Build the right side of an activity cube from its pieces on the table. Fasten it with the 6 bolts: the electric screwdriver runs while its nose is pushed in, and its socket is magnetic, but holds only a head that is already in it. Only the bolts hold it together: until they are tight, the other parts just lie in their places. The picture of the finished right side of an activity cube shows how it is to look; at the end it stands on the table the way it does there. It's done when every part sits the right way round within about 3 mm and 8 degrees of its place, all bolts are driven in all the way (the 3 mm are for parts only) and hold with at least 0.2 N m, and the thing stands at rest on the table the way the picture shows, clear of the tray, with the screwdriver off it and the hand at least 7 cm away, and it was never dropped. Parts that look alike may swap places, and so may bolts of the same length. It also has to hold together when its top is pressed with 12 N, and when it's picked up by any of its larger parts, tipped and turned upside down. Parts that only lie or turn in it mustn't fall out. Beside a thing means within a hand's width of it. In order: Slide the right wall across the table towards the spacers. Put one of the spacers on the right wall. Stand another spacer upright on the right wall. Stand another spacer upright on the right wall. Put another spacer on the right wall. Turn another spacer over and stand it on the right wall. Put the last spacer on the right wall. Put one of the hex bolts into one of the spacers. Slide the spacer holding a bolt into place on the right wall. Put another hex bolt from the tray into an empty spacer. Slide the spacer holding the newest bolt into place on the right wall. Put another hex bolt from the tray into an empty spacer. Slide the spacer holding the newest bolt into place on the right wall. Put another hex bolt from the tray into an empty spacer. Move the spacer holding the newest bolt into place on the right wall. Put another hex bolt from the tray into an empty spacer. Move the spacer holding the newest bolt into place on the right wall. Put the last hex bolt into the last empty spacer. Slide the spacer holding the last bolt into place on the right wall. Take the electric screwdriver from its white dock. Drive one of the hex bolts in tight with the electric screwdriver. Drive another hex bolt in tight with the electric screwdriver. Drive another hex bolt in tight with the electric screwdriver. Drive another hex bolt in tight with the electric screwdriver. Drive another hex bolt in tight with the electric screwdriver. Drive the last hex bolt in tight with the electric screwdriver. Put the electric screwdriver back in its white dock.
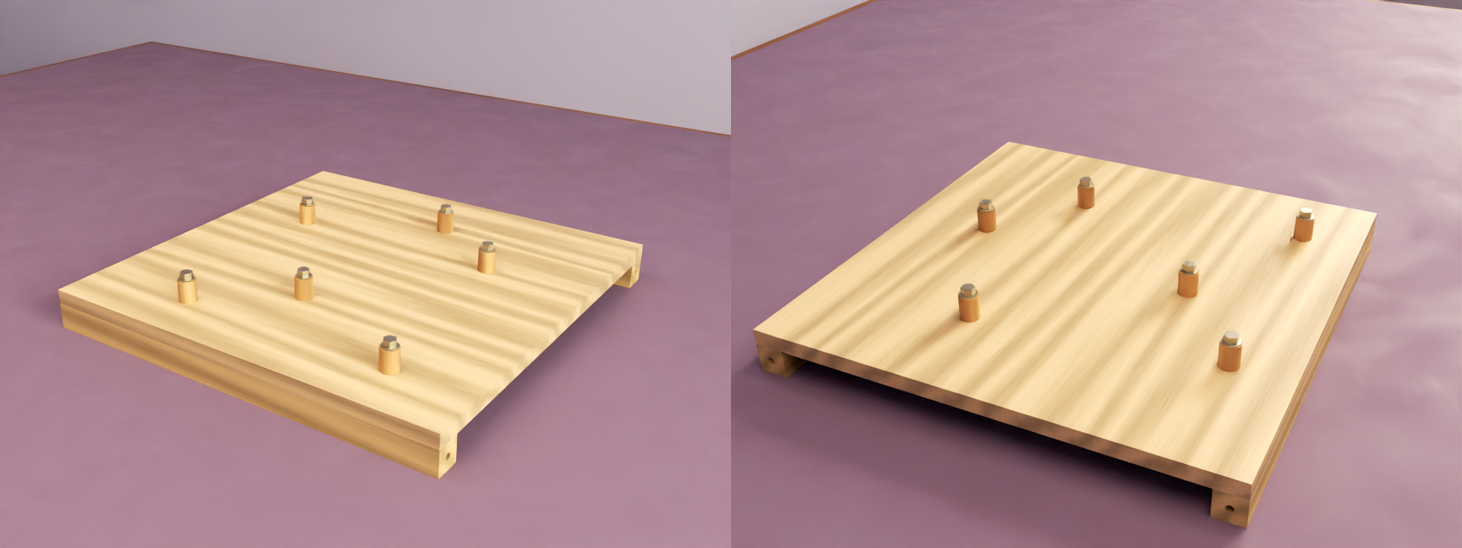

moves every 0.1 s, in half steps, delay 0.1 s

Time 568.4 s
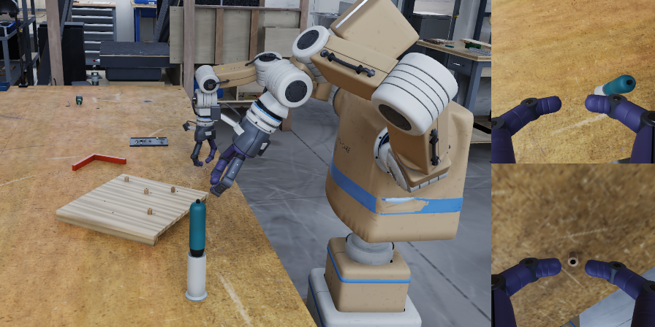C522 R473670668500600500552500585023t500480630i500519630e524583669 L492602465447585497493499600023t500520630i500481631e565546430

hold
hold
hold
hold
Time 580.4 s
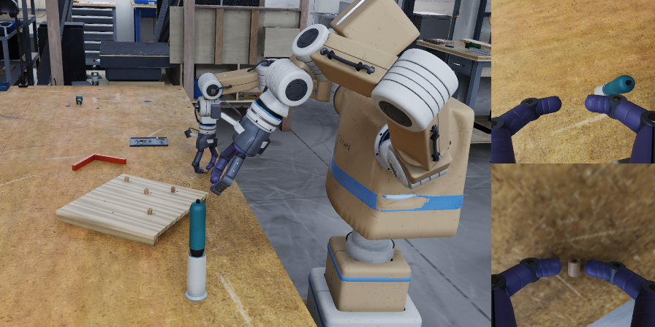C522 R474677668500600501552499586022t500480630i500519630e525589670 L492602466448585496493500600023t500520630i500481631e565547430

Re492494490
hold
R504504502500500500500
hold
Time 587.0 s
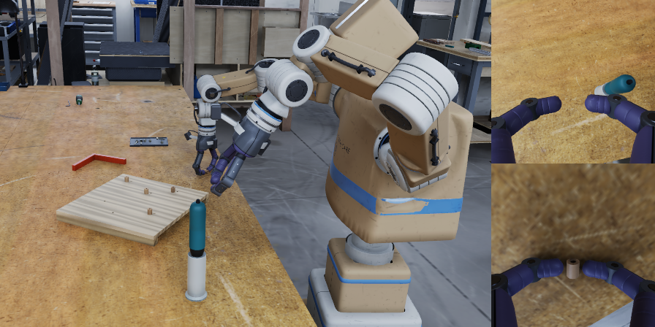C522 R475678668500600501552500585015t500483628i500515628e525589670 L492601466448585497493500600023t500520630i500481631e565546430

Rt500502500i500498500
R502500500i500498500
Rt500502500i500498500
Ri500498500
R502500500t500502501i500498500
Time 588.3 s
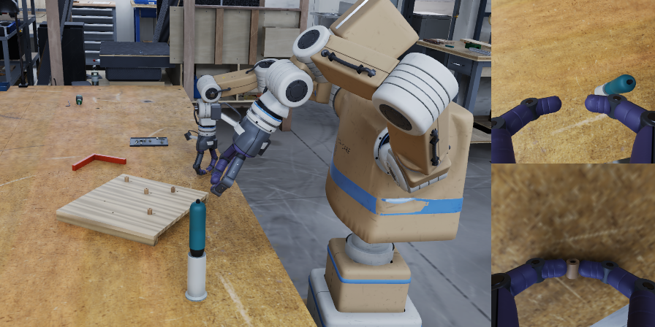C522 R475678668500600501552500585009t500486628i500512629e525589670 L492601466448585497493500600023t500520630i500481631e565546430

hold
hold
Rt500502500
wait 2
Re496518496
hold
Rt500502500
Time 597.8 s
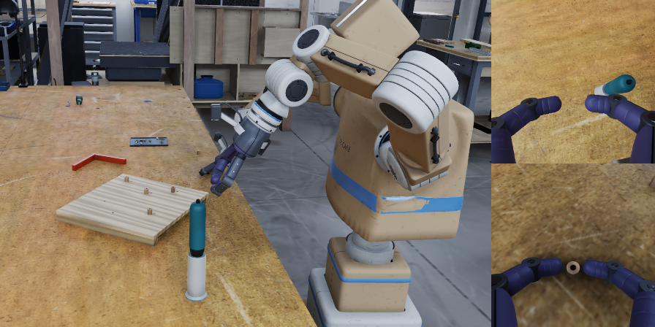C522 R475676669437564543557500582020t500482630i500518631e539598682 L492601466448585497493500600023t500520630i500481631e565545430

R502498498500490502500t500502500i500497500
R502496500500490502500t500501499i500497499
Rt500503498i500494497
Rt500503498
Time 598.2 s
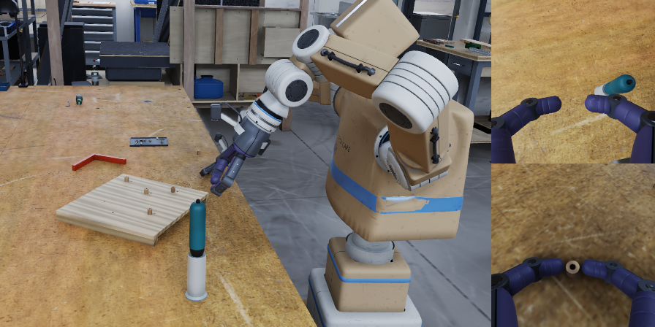C522 R475676669435564540553500585016t500483630i500515630e543597685 L492601466447585497493500600023t500520630i500481631e565545430

Rt500503499
Ri500498500
Rt500502500i500498500
Ri500497500
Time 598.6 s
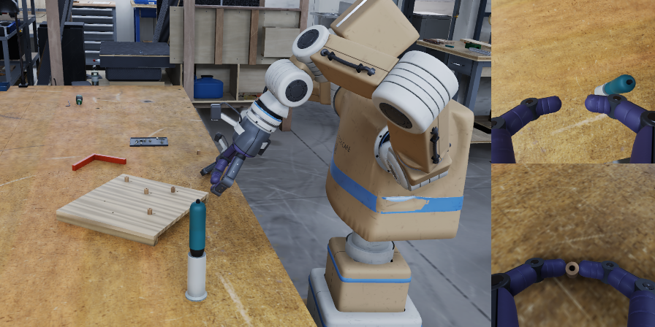C522 R475676669434564540552500585010t500485629i500512629e543597685 L492601466448585497493500600023t500520630i500481631e565545430

Rt500502500
Rt500503500i500496499
Rt500503499
Ri500496498
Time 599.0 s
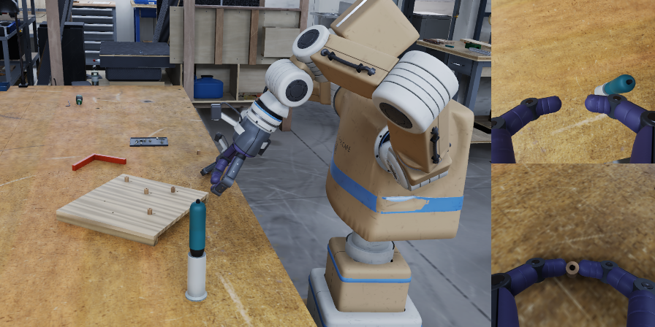C522 R475676668434564540552500585009t500486630i500512630e543597685 L492601466448585497493500600023t500520630i500481631e565545430

Rt500503499i500495498
hold
hold
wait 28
R502496500
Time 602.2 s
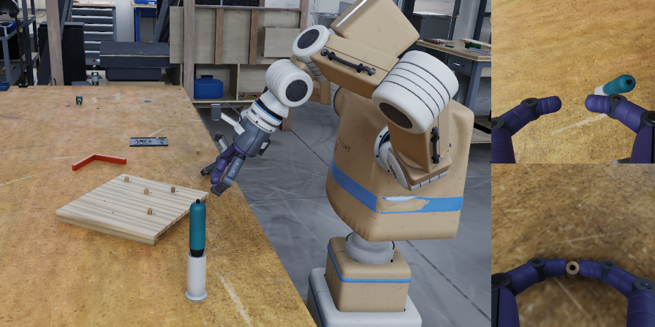C522 R475676668434564540552500585009t500487630i500512630e543597685 L492601466448585497493500600023t500520630i500481631e565545430

R502490500
R500478496
R494458486500496500500
R484442472500492498500
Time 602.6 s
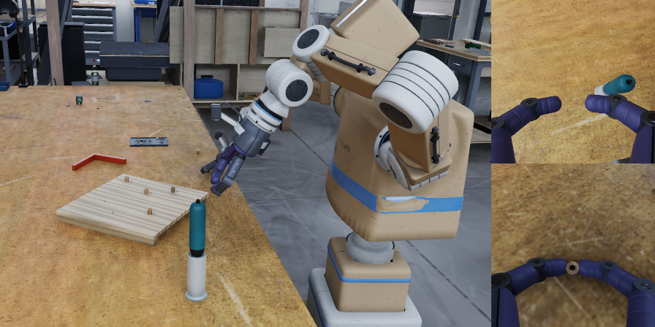C522 R474672667434564539551501586009t500487630i500512630e543596685 L492601466448585496493500600023t500520630i500481631e565545430

R470440452500488498500
R458452434500486498500e438478458
R450466420500484496500
R446478416500482496500
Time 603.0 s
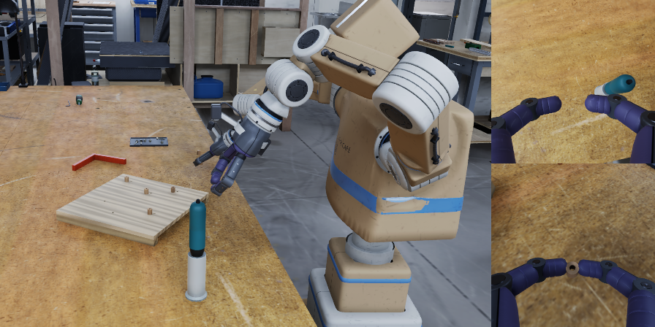C522 R466662655431565532542500591008t500487630i500512630e533591678 L492602466448585496493500600023t500520630i500481631e565546430

R446488412500478498500
R448496412500478498500
R450496414498478498500
R448496412498478500500
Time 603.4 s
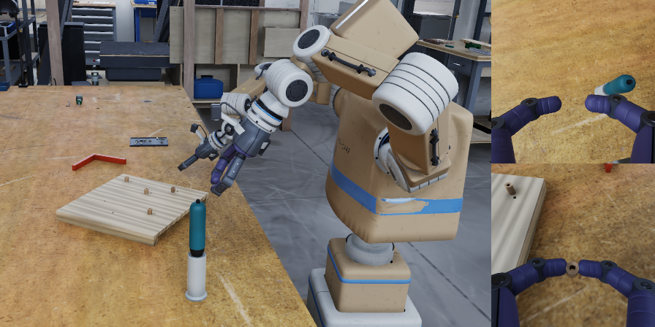C522 R454661636429567521528499596008t500487630i500512630e523591668 L492601466447585496493500600023t500520630i500481631e565546430

R448496412498478500500
R448496410498478500500
R450496412498478502500e468498448
R450496412498478502500 Le496498500
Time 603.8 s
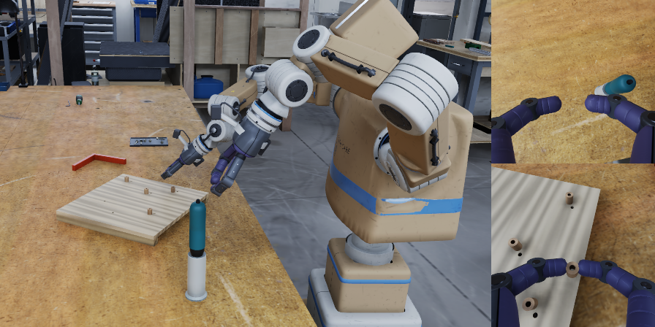C522 R443661617427567510513500599008t500487630i500512630e516591657 L492601466447585497493500600023t500520630i500481631e565546430

R448494412500478502500
R448492414500478502500
R448500414500478502500
R446498412498478504500
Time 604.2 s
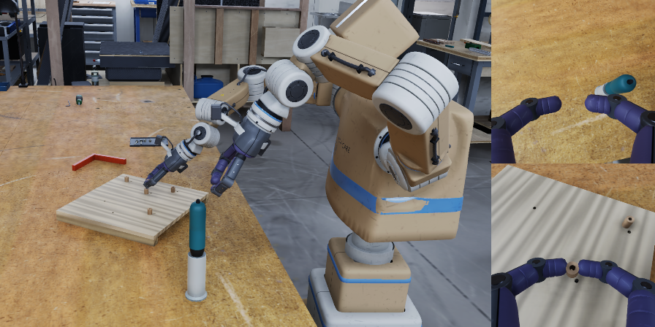C522 R431661598426567499498500600008t500487630i500512630e510591644 L492601465447585496493500600023t500520630i500481631e565546430

R448496414498478504500
R448496416498478504500
R450496420498478506500
R458496430500482506500
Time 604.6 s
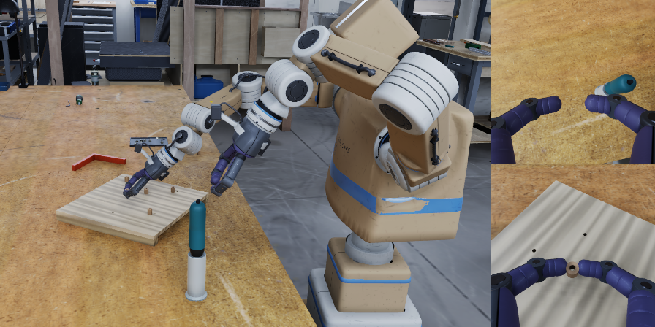C522 R420661580426566487483500599008t500487630i500511630e507594629 L492601465447585497493500600023t500520630i500481631e565546430

R470496452500488504500
R482498472498492502500
R492500492498496502500
R500498500
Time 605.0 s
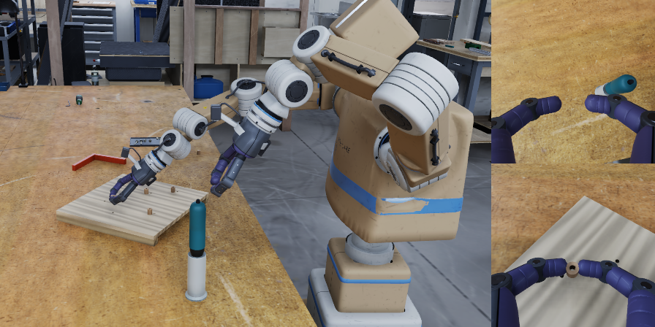C522 R415661572426565482477501597008t500487630i500511630e507596620 L492601465447585497493500600023t500520630i500481631e565546430

hold
hold
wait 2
Rt500503498
hold
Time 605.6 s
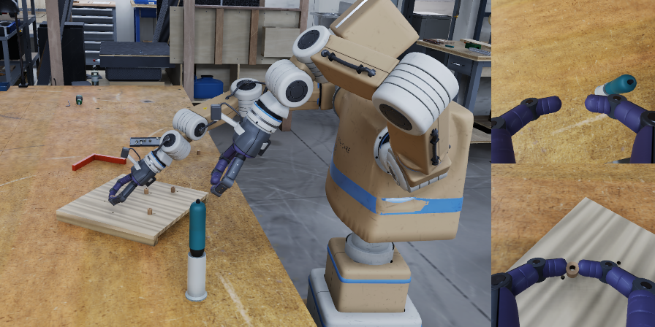C522 R415661572426564482477501597008t500487630i500511630e507596621 L492601465448585497493500600023t500520630i500481631e565546430

hold
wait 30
R502498502
R502502504502500496500
R502510504504500494500
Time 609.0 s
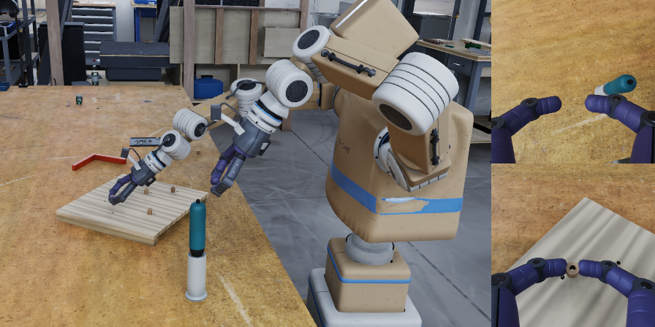C522 R415661572426564482477500597008t500487629i500512630e507596620 L492601465448585497493500600023t500520630i500481631e565546430

R504518502
R504524502
R504522502
R504514502
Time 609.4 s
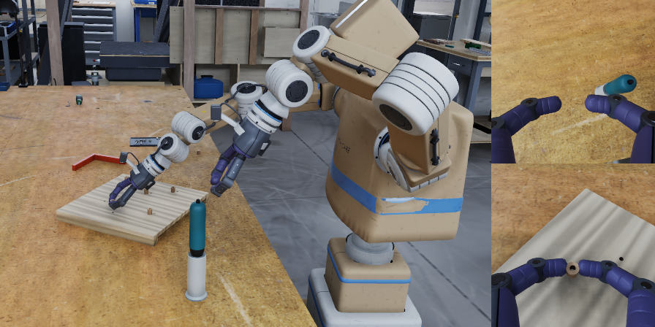C522 R415666572427567483477499597008t500487629i500512630e508599617 L492601465448585497493500600023t500520630i500481631e565546430

R504508502
R502504502t500502500i500497499
Rt500501500i500499500
Rt500498500i500502500
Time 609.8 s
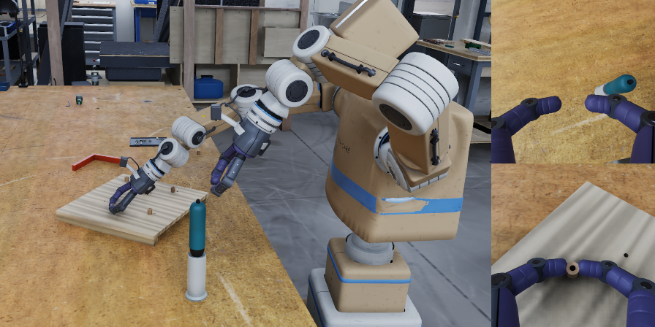C522 R415668572427567483477499597009t500487630i500512630e508600617 L492601465447585497493500600023t500520630i500481631e565546430

Rt500496500i500504500
Rt500493500i500506499
Rt500495500i500506500
hold
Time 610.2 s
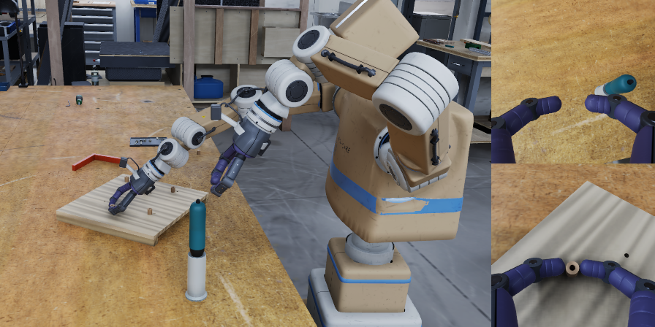C522 R415668572427567483477499597019t500481630i500516630e508600617 L492601465448585497493500600023t500520630i500481631e565546430

hold
hold
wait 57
R504490502
R504482504
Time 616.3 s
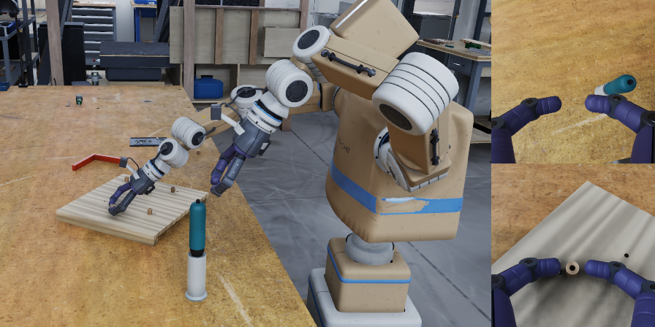C522 R415668572427567483477499597023t500480630i500519630e508600617 L492601465448585497493500600023t500520630i500481631e565546430

R506468508
R510458516498502498500
R520462536496508492500
R532480560494514488500
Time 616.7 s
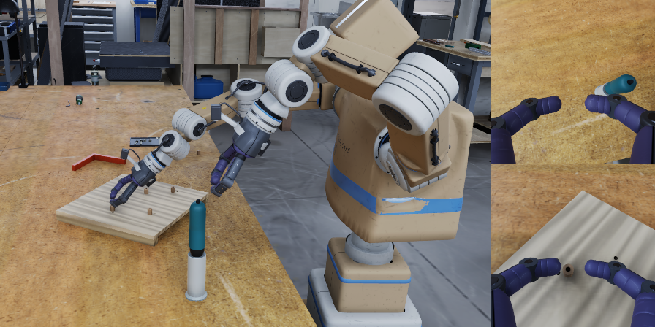C522 R417661576428568484479501598023t500480630i500519630e507594623 L492601465447585497493500600023t500520630i500481631e565546430

R540496578494520484500
R546498592494524482500
R550498596494524482500
R552498598494524482500
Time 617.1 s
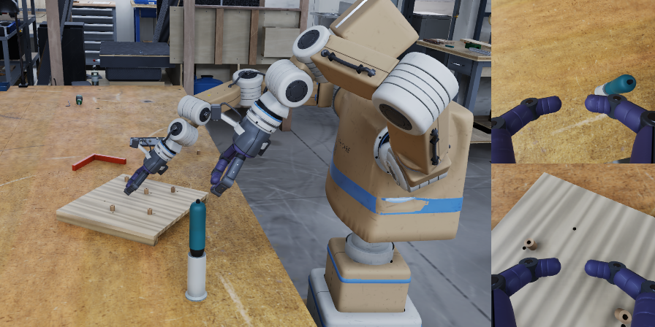C522 R426661593434575491495507600023t500480630i500519630e509590638 L492601465448585497493500600023t500520630i500481631e565546430

R550498598494526482500
R550498598494528482500
R552500600496528482500
R552500600496528482500
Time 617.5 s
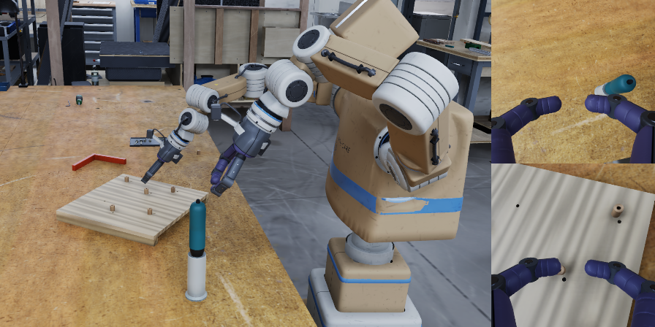C522 R436661614442582500514511598023t500480630i500519630e513588652 L492601465448585497493500600023t500520630i500481631e565546430

R550500598496528482500
R550500598496530482500
R550498598498530484500
R550498596500528486500
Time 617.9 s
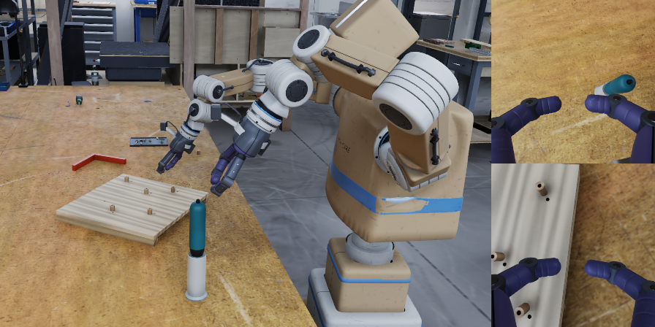C522 R446661634453588508535511593023t500480630i500519630e519587663 L492601466448585497493500600023t500520630i500481631e565546430

R552498596500530486500
R552498596500530486500
R552500596500530486500e526488530
R550504596502530488500
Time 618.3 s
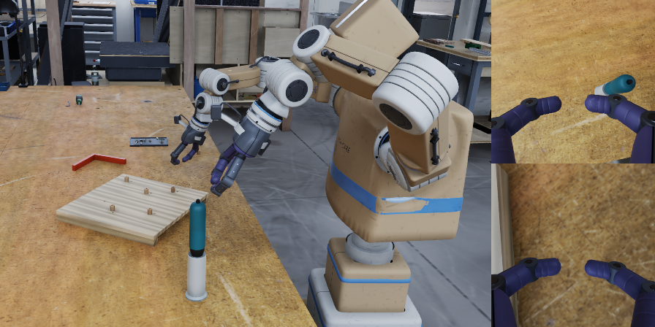C522 R457662654463592516555507584023t500480630i500519630e526585671 L492601466448585497493500600023t500520630i500481631e565545430

R550510596502530488500e524486524
R550522596502526490500 Le498510504
R546522592502522492500e528504526
R546528586502514494500 Le500512506
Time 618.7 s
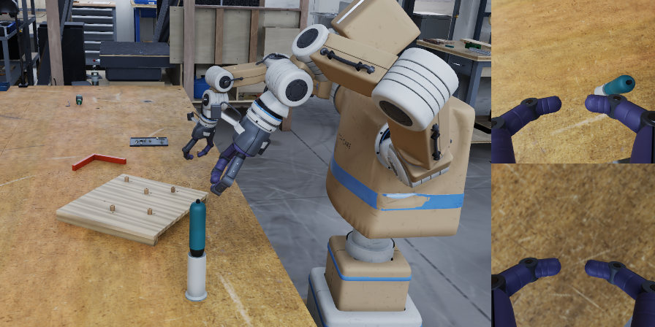C522 R467667674474594523570502572023t500480630i500519630e533586678 L492602466448585497493500600023t500520630i500481631e565545429

R536516570502508498500e528504524
R528516546
R512500522
hold
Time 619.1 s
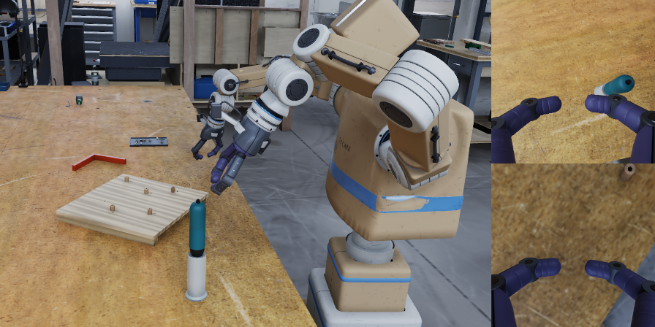C522 R472670685476594524572500569023t500480630i500519630e538586682 L492601466448585496493500600023t500520630i500481631e565545430

R502498500
hold
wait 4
B500499500
B502491500
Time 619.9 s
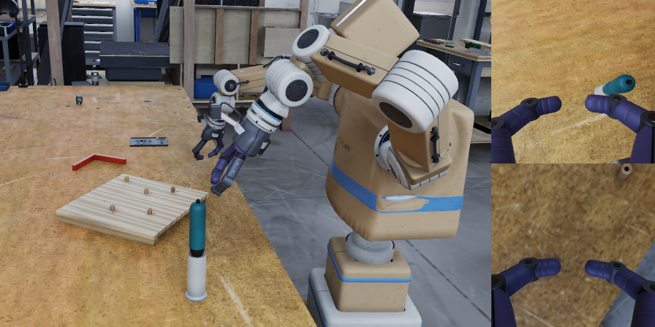C522 R472670686476594525572500569023t500480630i500519630e538586682 L492601466448585497493500600023t500520630i500481631e565545430

B505477501
B508462501
B510453501
B511449501
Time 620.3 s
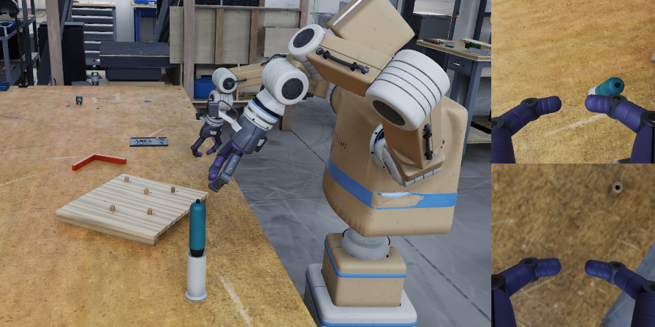C522 R469669696476594525572500569023t500480630i500519630e534587696 L489602476448585497493499600023t500520630i500481631e561545444

B510454501
B508464501
B505479500
hold
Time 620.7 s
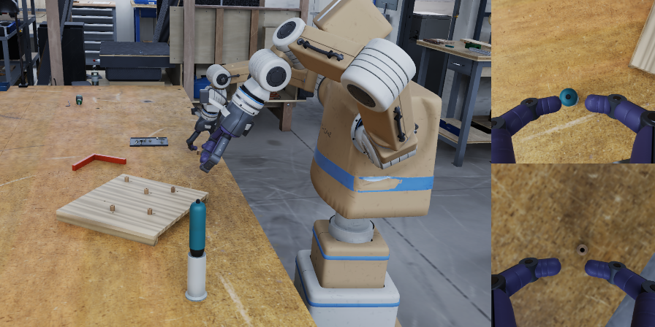C522 R464670713476594524572501569023t500480630i500519630e529586710 L484601494448585496492500600023t500520630i500481631e558545457

hold
hold
hold
hold
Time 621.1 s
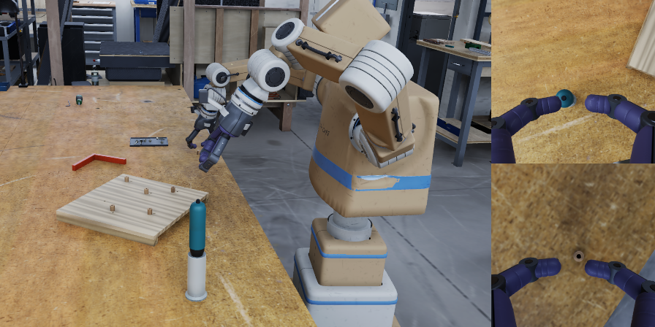C522 R464669713476594525572500569023t500480630i500519630e529586711 L484601494447585496493500600023t500520630i500481631e557545458

hold
hold
hold
hold
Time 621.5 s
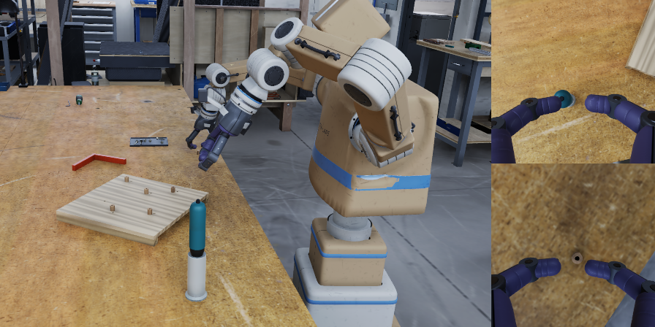C522 R464670714476594525572500569023t500480630i500519630e529586711 L484601494448585496493500600023t500520630i500481631e557545458

hold
hold
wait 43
R504496498506500504500
R508496496512500510500
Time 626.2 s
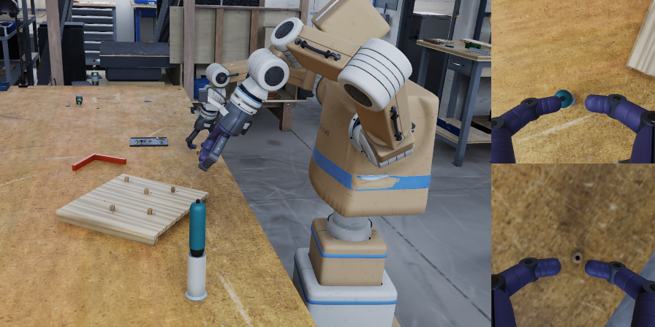C522 R464670714476594525572500569023t500480630i500519630e530587711 L484601494448585496493500600023t500520630i500481631e557545458

R514498492522500522500
R520498488532500530500
R524496486538502536500
R522496486538502536500
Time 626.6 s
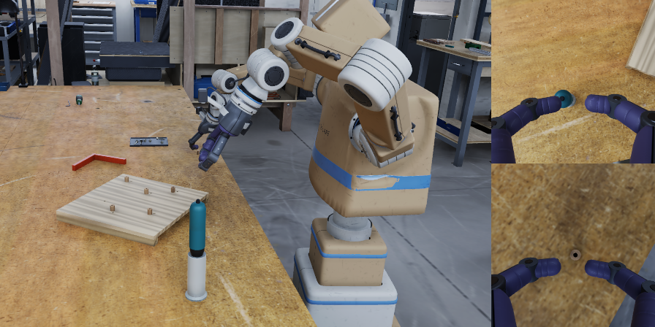C522 R466669713461582541572500569023t500480630i500519630e533589713 L484601494448585496493500600023t500520630i500481631e557545458

R516496488530500528500
R510496490522500520500
hold
R502498498504500504500
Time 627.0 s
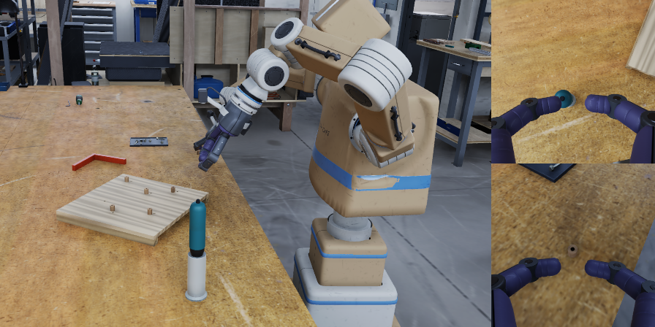C522 R468669711447565555572500569023t500480630i500519630e529592710 L484601494448585496493500600023t500520630i500481631e557545458

hold
hold
hold
R502496498
hold
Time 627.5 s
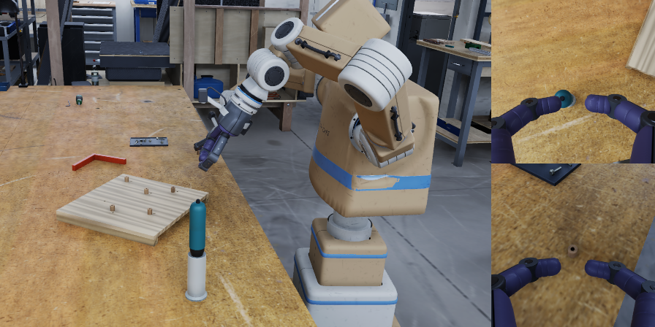C522 R468669711447564556572500569023t500480630i500519630e529592710 L484601494448585496493500600023t500520630i500481631e557545458

hold
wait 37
R500500502
R496502506
R492510510
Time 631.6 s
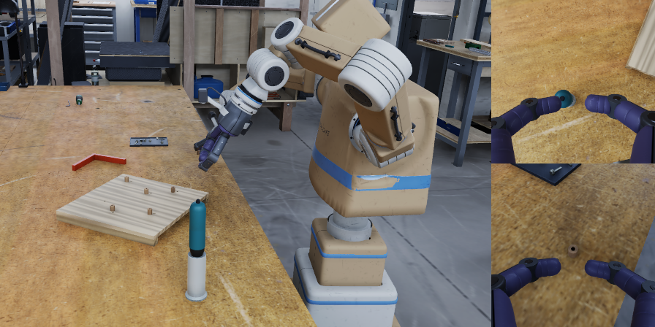C522 R468669711447564556572500569023t500480630i500519630e529592710 L484601494448585496493500600023t500520630i500481631e557545458

R488516514
R486520518
R484520520
R486516516
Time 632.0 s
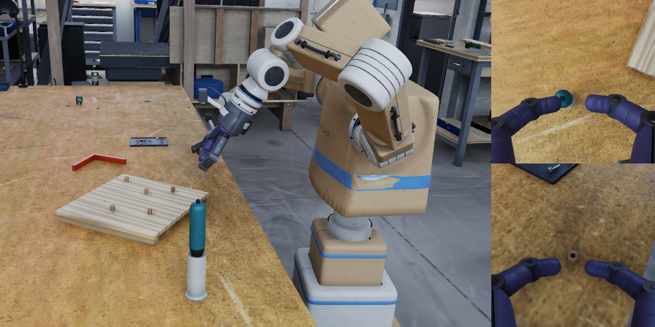C522 R465673715447564556573500569023t500480630i500519630e530594711 L484601494448585496493500600023t500520630i500481631e557545458

R490510510
R496504504
hold
hold
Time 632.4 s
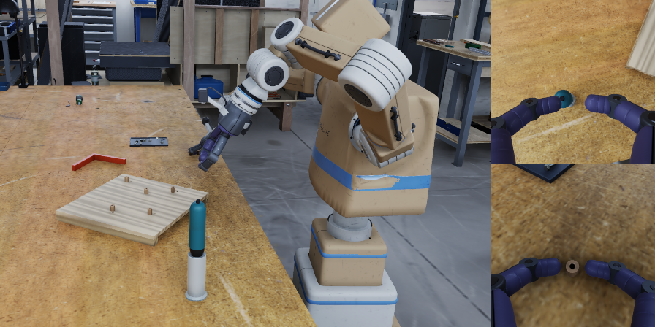C522 R463676717447564556573500569023t500480630i500519630e531594711 L484601494448585496493500600023t500520630i500481631e557545458

Rt500502500i500499500
hold
R500496500t500503499i500496499
Rt500503498i500495498
Rt500503499
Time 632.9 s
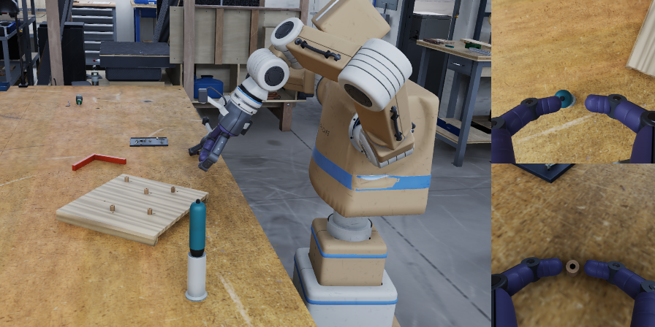C522 R462676717447564556572500569019t500482629i500517630e531594711 L484601494448585496493500600023t500520630i500481631e557545458

Ri500497499
Rt500502500
Rt500502500i500498500
Rt500502500i500498500
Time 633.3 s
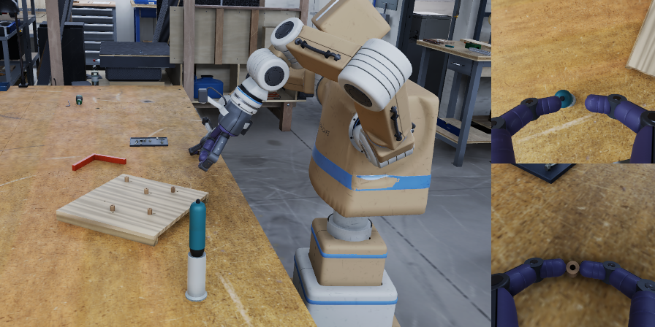C522 R462676717447564556572500569012t500485629i500513628e531594711 L484601494448585496493500600023t500520630i500481631e557545458

Rt500502500i500498500
Rt500502500i500498500
Rt500502499i500497499
Rt500502499
Rt500503499
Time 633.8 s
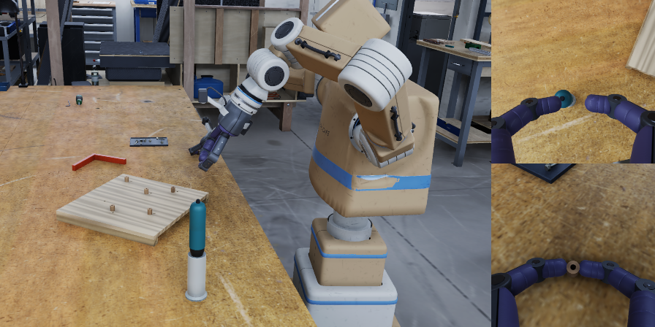C522 R462676717447564556572500569010t500486629i500513629e531594711 L484601494448585496493500600023t500520630i500481631e557545458

Ri500497499
hold
Ri500496499
hold
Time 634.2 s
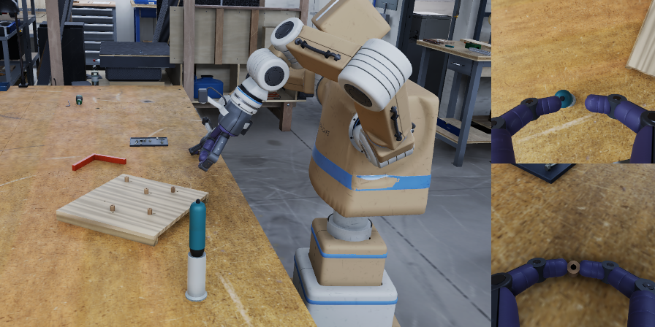C522 R462676717447564556572500569009t500487629i500513629e531594711 L484601494448585496493500600023t500520630i500481631e557545458

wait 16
Rt500502500i500495498
R502494498
R502488498
R500476496i500496498
R494460488t500503498
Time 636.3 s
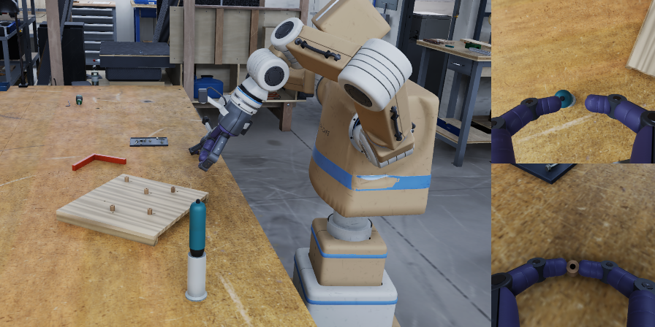C522 R462674717447564556572500569009t500487630i500512629e531594712 L484601494448585496493500600023t500520630i500481631e557545458

R486454472500498500500
R472466450500496500500t500504498
R460478434500496500500e436492448
R454482422502496500500
